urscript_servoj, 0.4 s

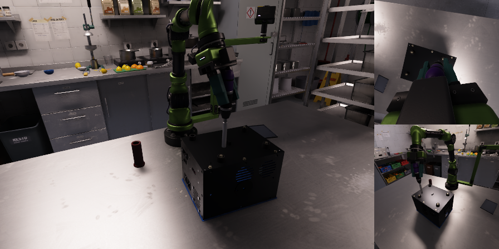R joints 15 10 2 77 -12 86 -59, 464 -60 358, 39 13 -91, 34 -94 1, 35. Camera 886 -369 524, -83 38 -42, 43 90 -3
servoj([0.2616, 0.1785, 0.0405, 1.3515, -0.2161, 1.4944, -1.0360])
rq_move(161)

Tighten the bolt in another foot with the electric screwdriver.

servoj([0.2803, 0.2233, 0.0324, 1.3082, -0.2083, 1.4998, -1.0659])
rq_move(255)
